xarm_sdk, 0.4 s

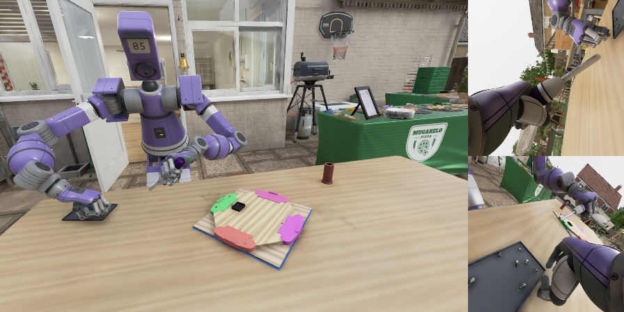R 520 -176 14, 5 10 -99, -6 99 10, 8, tips 17 30 107, 18 64 108, 6 44 74, -10 40 66. L 581 101 138, 85 1 -52, -35 76 -54, 0, tips 35 -63 102, 20 -36 70, 5 -35 69, -9 -32 63. Base. Camera 1214 188 464, -92 17 -36, 19 98 -3
right.set_servo_cartesian([519.9, -176.5, 14.3, 174.3, 3.0, -176.8])
right.set_gripper_position(74)
right.move_thumb(17.5, 30.2, 106.7)
right.move_index(17.6, 63.7, 107.9)
right.move_middle(6.2, 43.6, 74.0)
right.move_ring(-10.0, 40.0, 65.6)
left.set_servo_cartesian([581.4, 101.3, 137.8, -133.9, 40.9, -121.4])
left.set_gripper_position(0)
left.move_thumb(35.4, -63.1, 102.5)
left.move_index(19.6, -35.9, 70.2)
left.move_middle(4.9, -34.9, 69.5)
left.move_ring(-9.1, -31.8, 63.3)
base.move(0.0, 0.0, 0.0)

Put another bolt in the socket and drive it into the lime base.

right.set_servo_cartesian([519.7, -176.5, 14.3, 174.3, 3.0, -176.8])
right.set_gripper_position(75)
right.move_thumb(17.5, 30.3, 106.7)
right.move_index(17.3, 64.0, 107.7)
right.move_middle(6.1, 43.2, 73.8)
right.move_ring(-10.1, 40.6, 65.0)
left.set_servo_cartesian([571.1, 89.3, 135.4, -133.2, 38.7, -122.3])
left.move_thumb(34.3, -65.4, 101.3)
left.move_index(21.3, -43.7, 56.9)
left.move_middle(6.1, -44.9, 57.5)
left.move_ring(-11.1, -43.8, 54.3)
base.move(0.0, 0.1, 0.0)
